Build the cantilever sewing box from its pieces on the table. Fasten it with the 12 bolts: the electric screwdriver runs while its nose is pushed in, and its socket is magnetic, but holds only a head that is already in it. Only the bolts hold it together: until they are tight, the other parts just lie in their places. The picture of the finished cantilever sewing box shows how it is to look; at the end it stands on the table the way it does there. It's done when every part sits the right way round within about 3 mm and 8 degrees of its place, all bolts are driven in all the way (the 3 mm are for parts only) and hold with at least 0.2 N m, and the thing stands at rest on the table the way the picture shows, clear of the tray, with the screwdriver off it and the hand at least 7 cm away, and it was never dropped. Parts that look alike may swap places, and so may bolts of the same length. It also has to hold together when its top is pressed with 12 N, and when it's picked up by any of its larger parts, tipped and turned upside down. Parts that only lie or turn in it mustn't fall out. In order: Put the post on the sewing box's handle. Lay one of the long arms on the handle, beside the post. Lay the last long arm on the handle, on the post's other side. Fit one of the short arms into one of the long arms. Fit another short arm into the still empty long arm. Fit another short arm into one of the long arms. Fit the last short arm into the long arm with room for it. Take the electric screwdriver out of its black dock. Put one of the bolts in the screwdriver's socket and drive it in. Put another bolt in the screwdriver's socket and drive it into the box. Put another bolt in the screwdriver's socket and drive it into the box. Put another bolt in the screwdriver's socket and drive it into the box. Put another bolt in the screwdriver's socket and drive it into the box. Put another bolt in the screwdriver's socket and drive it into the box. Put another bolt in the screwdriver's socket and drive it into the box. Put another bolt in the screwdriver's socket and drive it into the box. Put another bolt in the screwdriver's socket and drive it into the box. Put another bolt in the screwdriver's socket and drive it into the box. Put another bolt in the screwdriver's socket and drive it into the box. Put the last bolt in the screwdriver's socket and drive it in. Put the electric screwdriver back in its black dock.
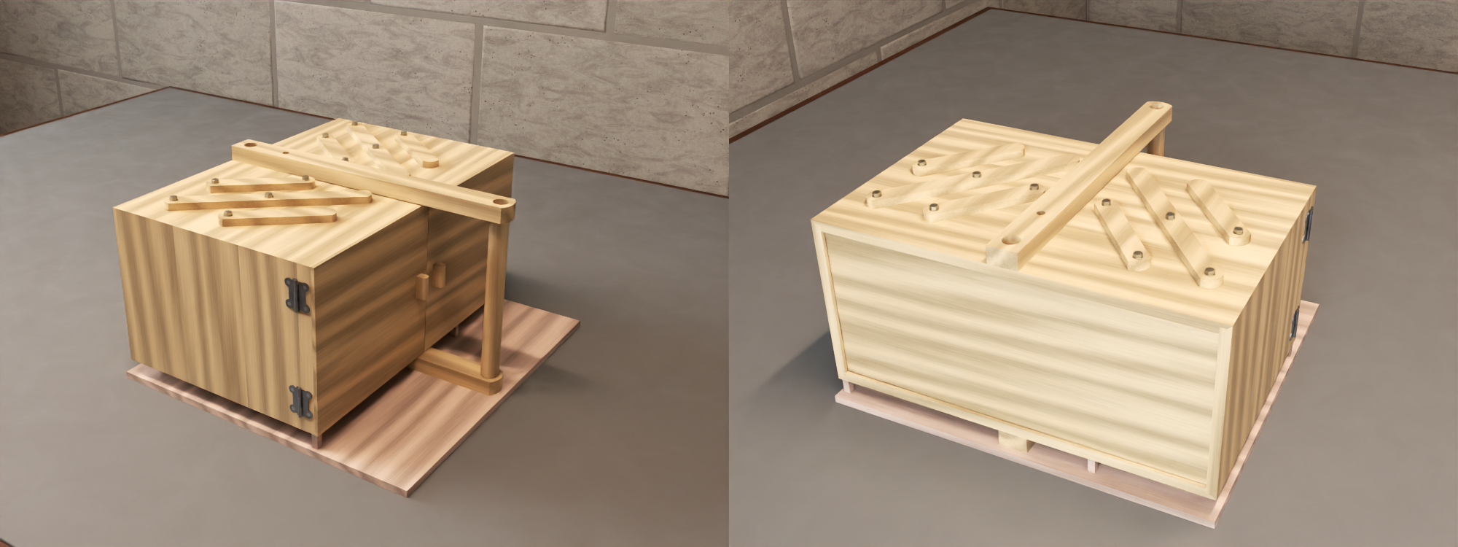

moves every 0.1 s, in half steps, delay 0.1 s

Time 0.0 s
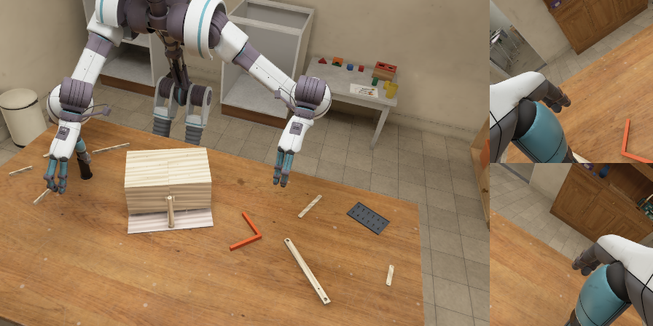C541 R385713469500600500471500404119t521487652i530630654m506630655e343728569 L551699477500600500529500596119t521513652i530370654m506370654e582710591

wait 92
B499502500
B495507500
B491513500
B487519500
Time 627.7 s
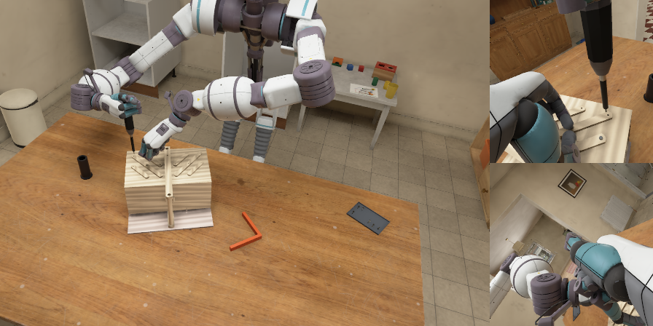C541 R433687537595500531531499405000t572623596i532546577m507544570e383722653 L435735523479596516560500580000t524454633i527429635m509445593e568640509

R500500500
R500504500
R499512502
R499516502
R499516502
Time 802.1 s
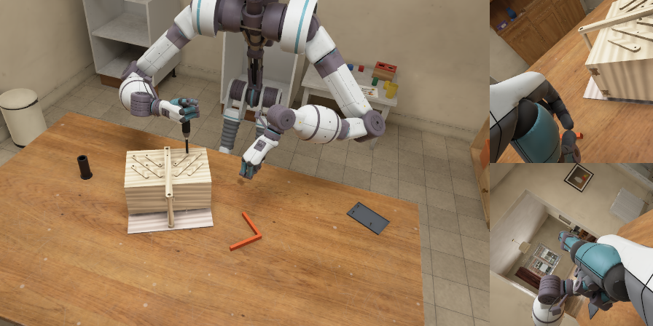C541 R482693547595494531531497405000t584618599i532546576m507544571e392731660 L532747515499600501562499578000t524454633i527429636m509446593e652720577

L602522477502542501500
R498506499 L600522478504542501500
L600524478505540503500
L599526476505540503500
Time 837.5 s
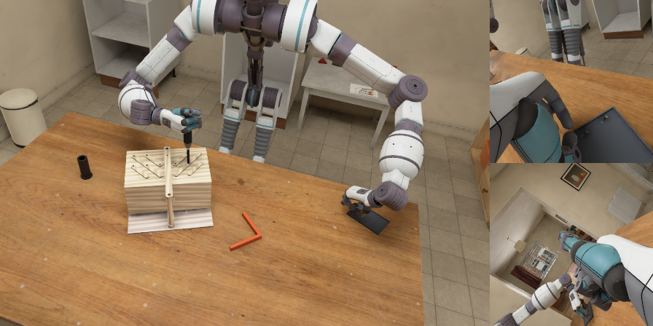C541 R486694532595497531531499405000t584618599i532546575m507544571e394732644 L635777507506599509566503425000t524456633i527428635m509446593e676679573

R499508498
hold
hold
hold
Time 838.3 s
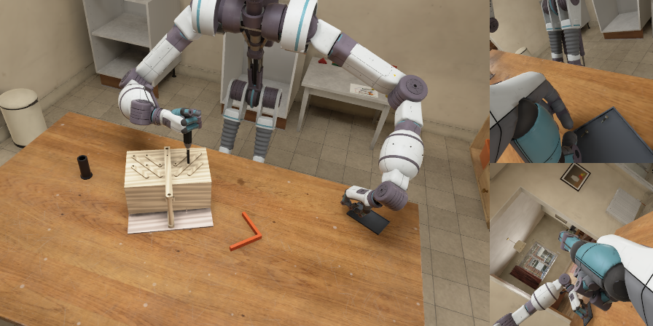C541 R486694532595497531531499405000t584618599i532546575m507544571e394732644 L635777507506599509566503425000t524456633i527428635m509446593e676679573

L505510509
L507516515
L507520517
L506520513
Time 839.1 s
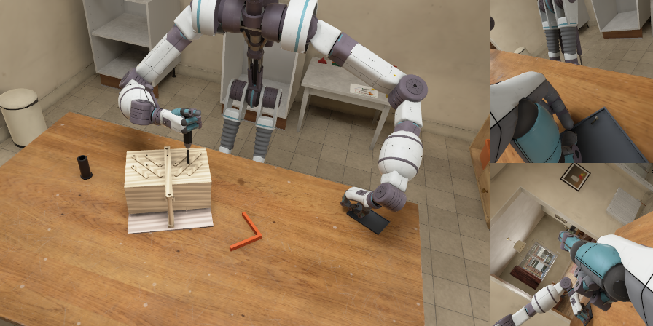C541 R486694532595497531531499405000t584618599i532546575m507544571e394732645 L636783511506599509566503425000t524456633i527428635m509446593e676680575

hold
L501502498
L505502494
L508502491
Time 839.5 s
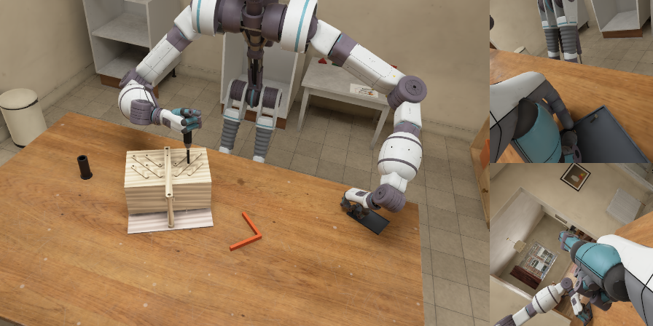C541 R486694532595497531531499405000t584618599i532546575m507544571e394732644 L637784510506599509566503425000t524456633i527428635m509446593e676680575

L508502491
L508502491
L506504492
L505502490
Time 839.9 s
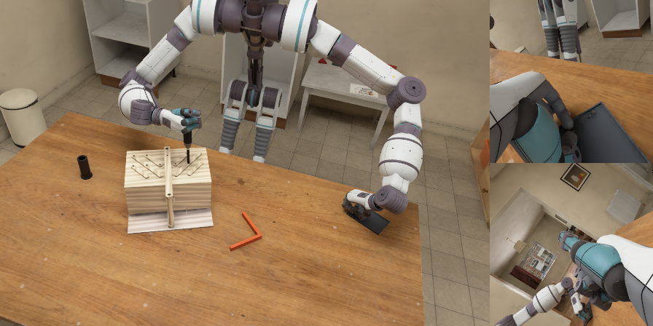C541 R486694532595497531531499405000t584618599i532546575m507544571e394732644 L638784509506599509567503425000t524456633i527428635m509446593e675681574

L505502490
L504500493
L503500495
L503496497
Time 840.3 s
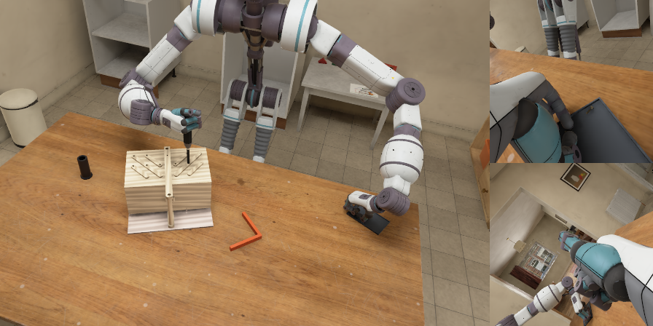C541 R486694532595497531531499405000t584618599i532546575m507544571e394732644 L639784507506599509566503425000t524456633i527428635m509446593e675682573

L503492497t500498500i500501500
L501486496t500498499i500502499m500500499
L496482495t500496498i500504498m500500496
L493478490t500499500i500501500m499500500
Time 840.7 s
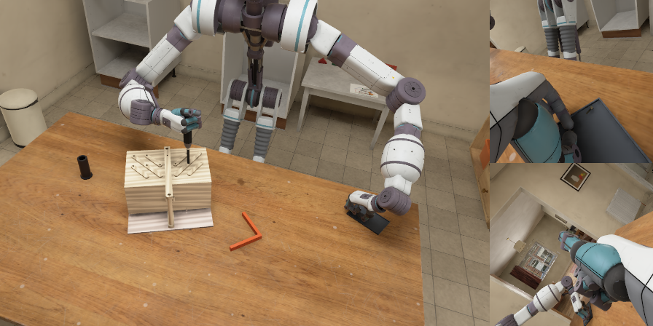C541 R486694532595497531531499405000t584618599i532546575m507544571e394732644 L640783507506599509566503425000t524454633i527429635m509446593e675681573

L488476483m500500501
L488480483t500501501
L490488488
L496494493
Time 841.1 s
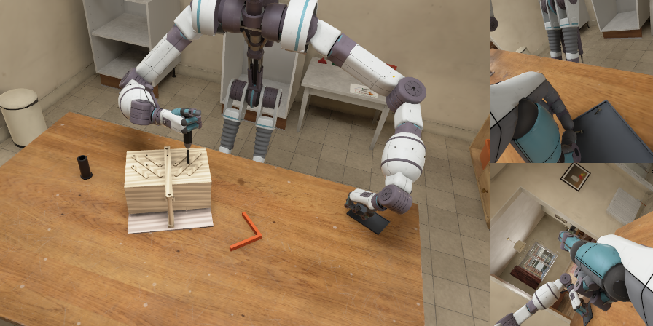C541 R486694532595497531531499405000t584618599i532546575m507544571e394732644 L638778504506599509566503425000t524453633i527430635m509446592e675681572

hold
L499500498
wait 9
L501502502t500503500i500497500
L500506506500498500500t500504500i500496500
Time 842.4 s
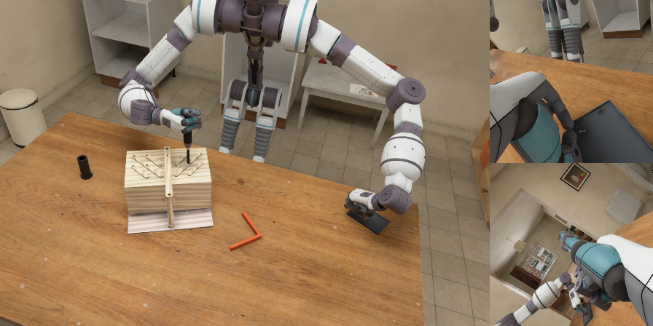C541 R486694532595497531531499405000t584618599i532546575m507544571e394732644 L637777503506599509566503425000t524453633i527430635m509446592e674681572

L501510510500494500500
L500516515500494500500
L501520516501494502500
L500520515501494502500
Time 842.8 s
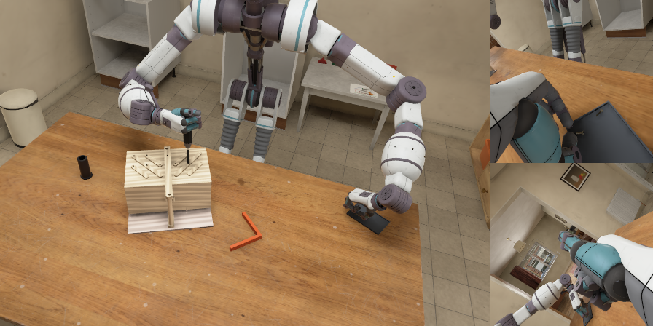C541 R486694532595497531531499405000t584618599i532546575m507544571e394732644 L638779505506599509569503427001t524457633i527426635m509446593e675681573

L500516508
L501514504
L500512500
L499508498
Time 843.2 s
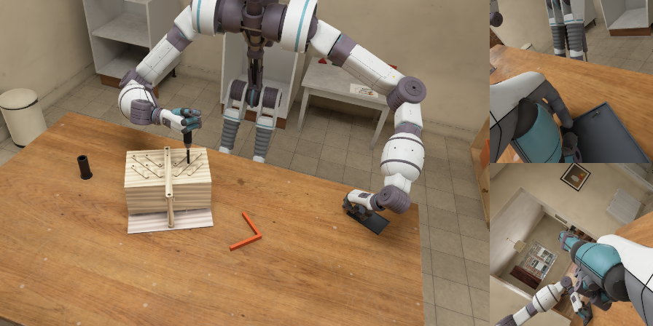C541 R486694532595497531531499405000t584618599i532546575m507544571e394732645 L638783507505599510571504429001t524457633i527426635m509446593e676681574

L499504498
L503502495
L506500492
L507500489
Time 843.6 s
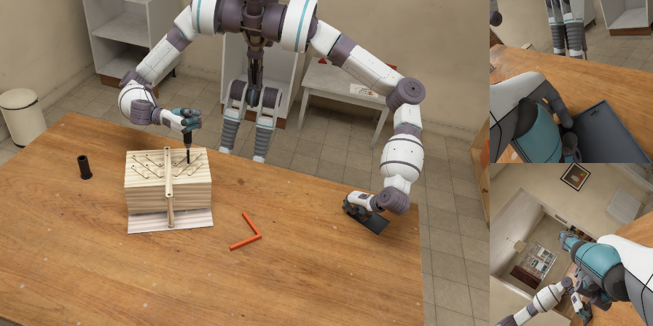C541 R486694532595497531531499405000t584618599i532546575m507544571e394732644 L638784507505599510570504429001t524457633i527426635m509446593e675682574

L507502489
L508504491
L506504494
L508502491
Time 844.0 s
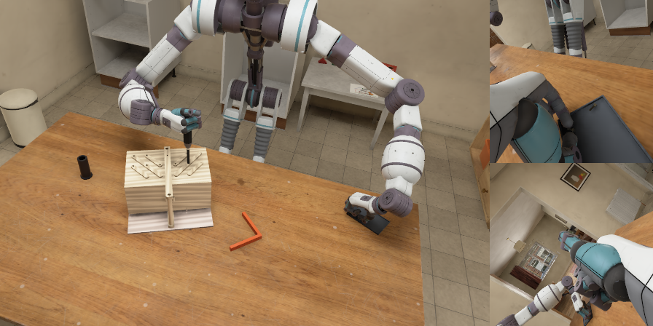C541 R486694532595497531531499405000t584618599i532546575m507544571e394732644 L639784505505599510570504429001t524457633i527426635m509446593e674683573

L508502491
L508502491e495498491
L506500492
L504496493
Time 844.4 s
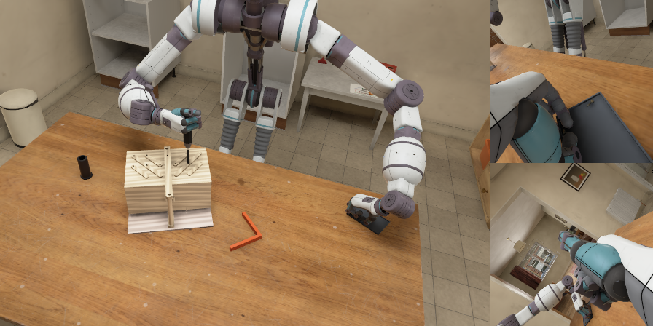C541 R486694532595497531531499405000t584618599i532546575m507544571e394732645 L641785504505599510570504429001t524457633i527426635m509446593e673684572

L499494498t500497500i500503500
L497484497i500501500
L496478493t500496499i500503499m500500497
L491476486t500495498i500503498m500501496
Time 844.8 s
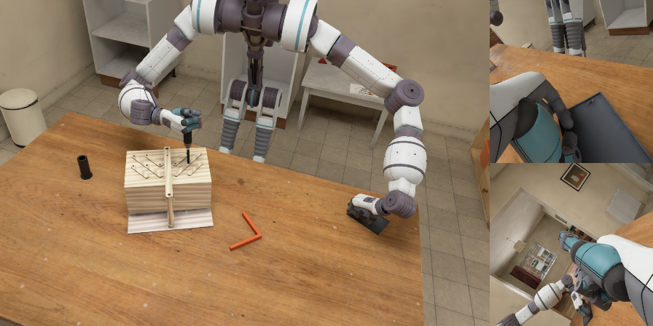C541 R486694532595497531531499405000t584618599i532546575m507544571e394732645 L641783503505599510570504429000t524455633i527428635m509446593e673683571

L488478483
L489482485i500502499m500500496
L493490490m500500496
Li500501500m500500496
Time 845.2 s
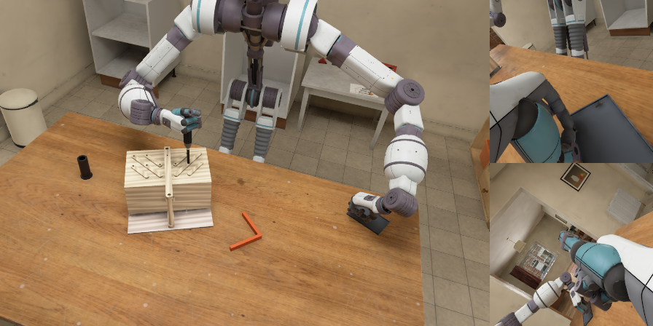C541 R485694532595497531531499405000t584618599i532546575m507544571e394732645 L640778500505599510570504429000t524451631i528431634m509446588e673682570

Lt500503502i500499502m500500506
hold
L499500498
hold
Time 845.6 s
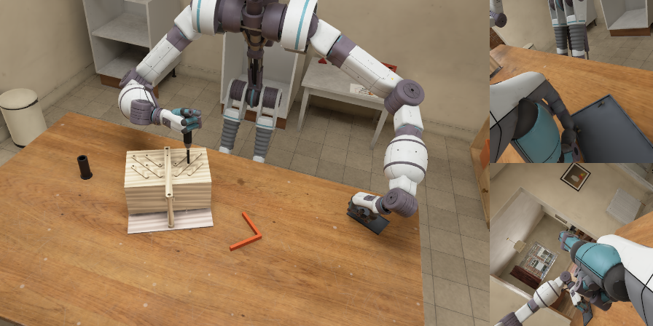C541 R486694532595497531531499405000t584618599i532546575m507544571e394732645 L639778499505599510570504429000t524452633i528430635m509446591e673682570

hold
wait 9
L501500504t500502500i499498500
L504500511500498500500
L505500524500494500500
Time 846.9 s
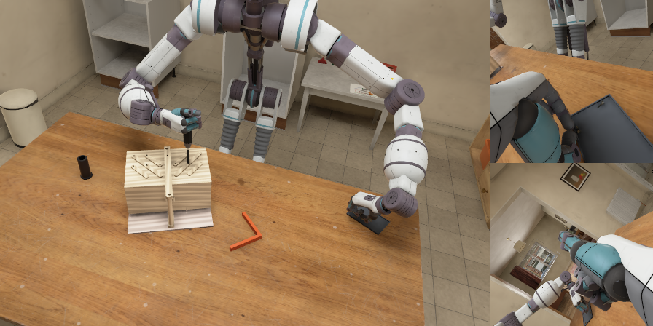C541 R486694532595497531531499405000t584618599i532546575m507544571e394732645 L639778500505599510571504429000t524454633i527429635m509446592e673682570

L507498538500492500500
L510498547500490500500
L510498551500490500500
L508500546500490500500
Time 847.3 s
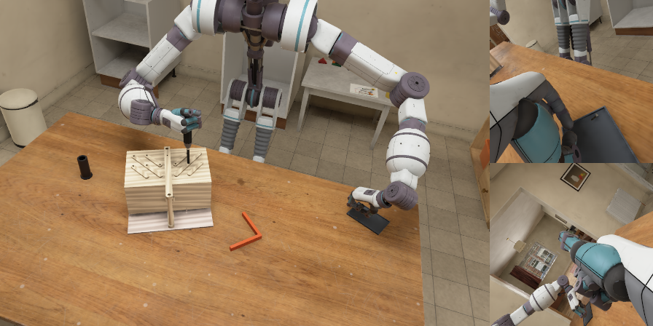C541 R486694532595497531531499405000t584618599i532546575m507544571e394732645 L641777508505599510575503434000t524455633i527428635m509446592e677677575

L505498536
L503498522502496501500
hold
hold
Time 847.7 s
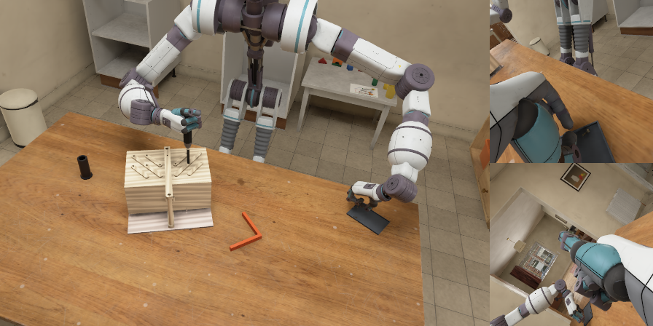C541 R485694532595497531531499405000t584618599i532546575m507544571e394732645 L642777514505599510577503437000t524455633i527428635m509446592e682670580

hold
L500500500
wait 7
L501504504
L501510510
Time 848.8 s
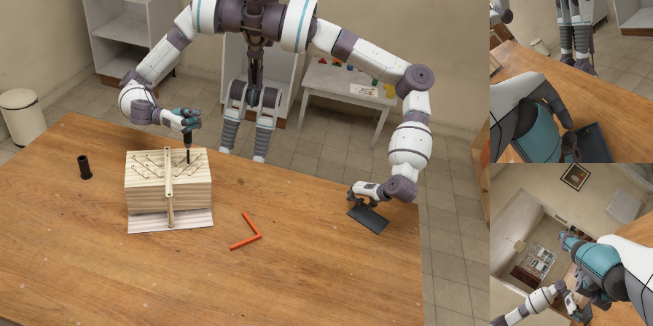C541 R486694532595497531531499405000t584618599i532546575m507544571e394732645 L642777514504599511577503437000t524455633i527428635m509446592e682670580

L505516515
L505522517
L504522513
L502520512
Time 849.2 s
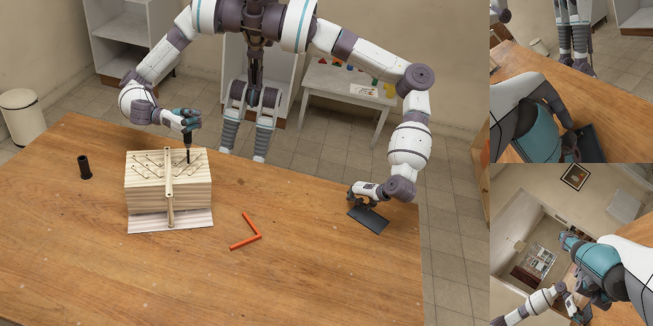C541 R486694532595497531531499405000t584618599i532546575m507544571e394732645 L643780517504599511577503437000t524455633i527428635m509446592e682670581

L500516506
L499514502
L499510498
hold
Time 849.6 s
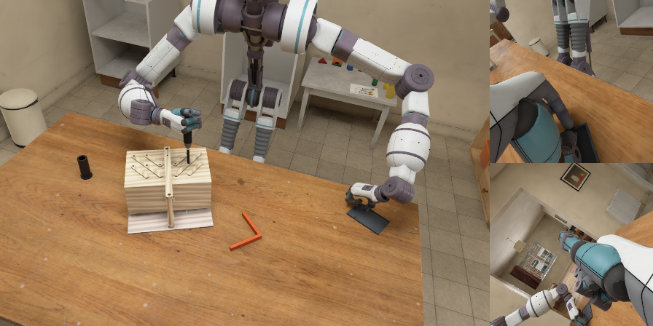C541 R486694532595497531531499405000t584618599i532546575m507544571e394732645 L643783519504599511577504437000t524455633i527428635m509446592e682671581

L503502497
L507500496
L508502493
L508502491
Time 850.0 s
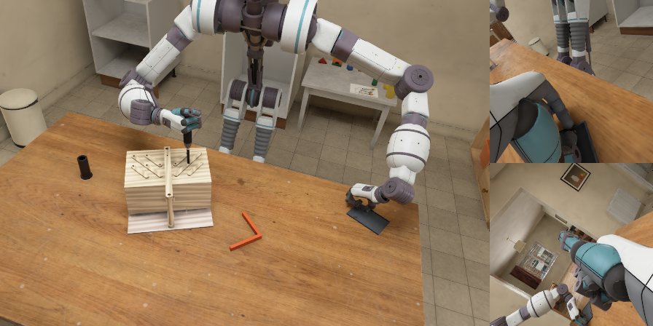C541 R485694532595497531531499405000t584618599i532546575m507544571e394732645 L644784518504599511577504437000t524455633i527428635m509446592e682671581

L508504491
L510504493
L508504493
L506504494
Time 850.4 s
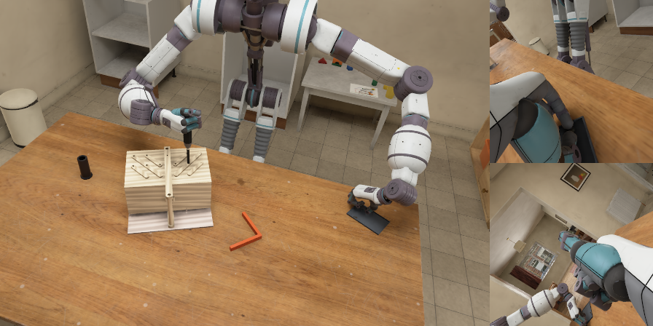C541 R485694532595497531531499405000t584618599i532546575m507544571e394732645 L645784517504599511577504437000t524455633i527428635m509446592e681673580

L506502494
L506500494
L503496497
L499492498t500499500i500501500
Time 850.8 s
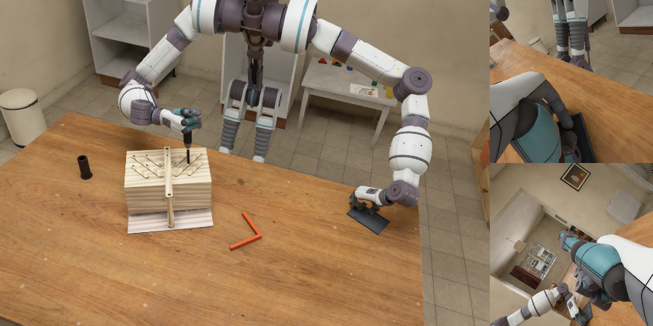C541 R486694532595497531531499405000t584618599i532546575m507544571e394732645 L647785516504599511577504437000t524455633i527428635m509446592e681673580

L499486498t500498499i500502499
L498480494t501496498i501504498m500500497
L495476489t501496498m500501496
L492476481t500497499
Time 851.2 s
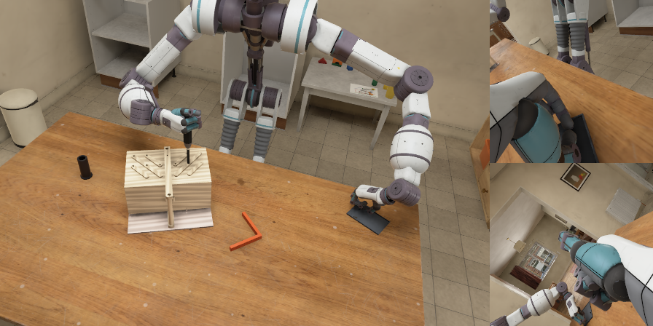C541 R486694532595497531531499405000t584618599i532546575m507544571e394732645 L647782515504599511577503437000t524453632i527430634m509446592e681672580

L492482481t499502502i499498502m500500503
L495488485
L498494492
L499498496
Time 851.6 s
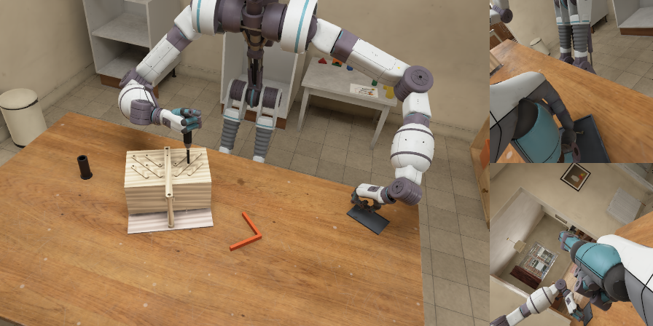C541 R485694532595497531531499405000t584618599i532546575m507544571e394732645 L646778512504599511577503437000t524453633i527430635m509447592e681672579

hold
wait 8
L498500499500502500500
L496502501500508500500
L494504502501518502500
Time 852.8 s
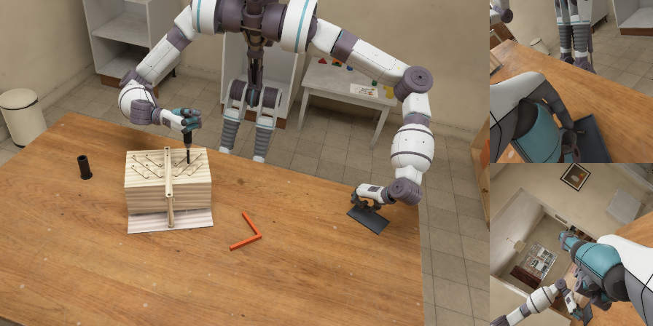C541 R486694532595497531531499405000t584618599i532546575m507544571e394732645 L645778512504599511577503436000t524454633i527430636m509446593e681672579

L490506503502530501500e486516483
L487506504505542503500
L485504505505552503500
L485504505505554503500
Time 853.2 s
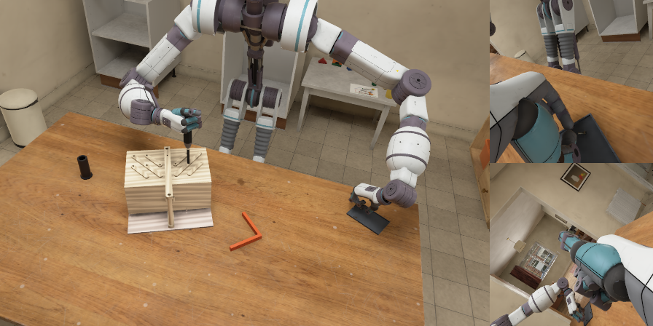C541 R486694532595497531531499405000t584618599i532546575m507544571e394732645 L644778512505599511563505422000t524454634i527430636m509446593e678675576

L488500502504548501500
L490500501506538500500
R500508500 L494500500504528499500
L496500499504518499500
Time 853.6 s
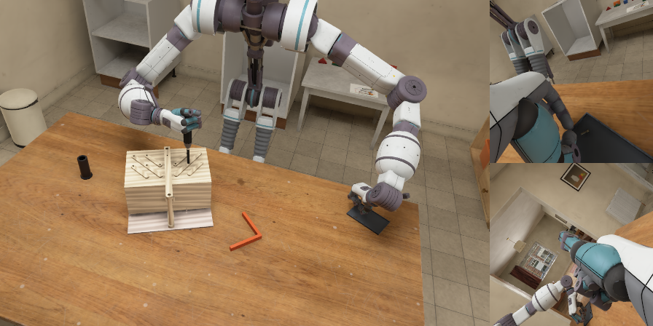C541 R486694532595497531531499405000t584618599i532546575m507544571e394732645 L642778513506599512534509406000t524454634i527430636m509446593e675680572

hold
R498506499
hold
hold
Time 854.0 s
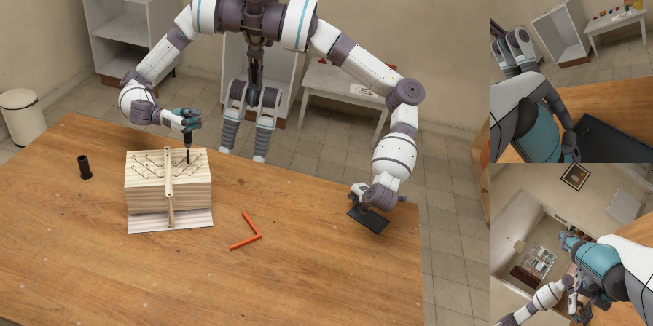C541 R486694532595497531531499405000t584618599i532546575m507544571e394732645 L641778513508599513526511404000t524454634i527430636m509446593e674681571

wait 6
L502504501
L506508505
L511512509
L514516510
